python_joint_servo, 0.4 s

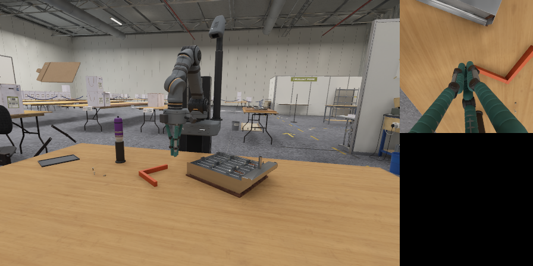R joints -33 41 22 118 -12 46 41, 507 43 830, 1 0 -100, 87 49 1, 6. Torso joints 649. Base. Camera 1297 303 1086, -97 -18 -19, -19 98 2
arm.servo_j([-0.578, 0.710, 0.377, 2.063, -0.216, 0.806, 0.718])
arm.gripper.move(0.006)
torso.move(0.649)
base.move(0.000, 0.000, 0.000)

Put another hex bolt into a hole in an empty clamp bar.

arm.servo_j([-0.754, 0.670, 0.297, 2.125, -0.217, 0.833, 0.920])
arm.gripper.move(0.000)
